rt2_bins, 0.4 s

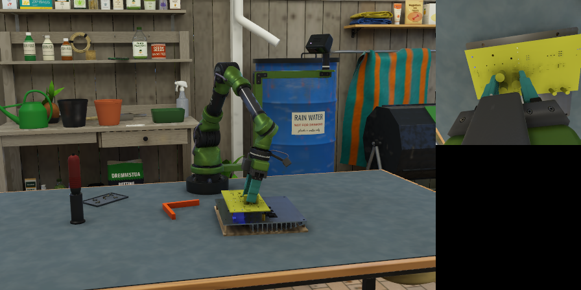R 433 60 89, -1 -25 -97, -100 4 0, 46. Camera 1863 -316 510, -97 19 -17, 19 98 -1

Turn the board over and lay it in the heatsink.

0 128 129 127 128 128 128 156
